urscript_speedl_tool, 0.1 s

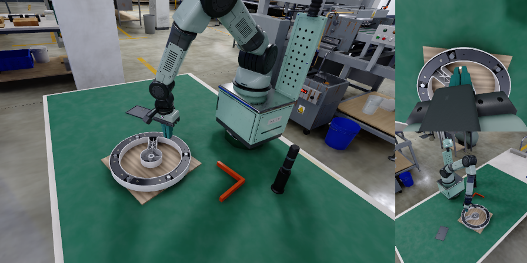R -88 532 713, 6 99 11, 89 0 -46, 6. Camera 616, 4 58 81, 100 -6 0

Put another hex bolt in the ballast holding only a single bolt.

speedl(in_tool([-0.108, 0.175, -0.014, -0.01, 0.72, 0.04]), a=5)
rq_move(255)
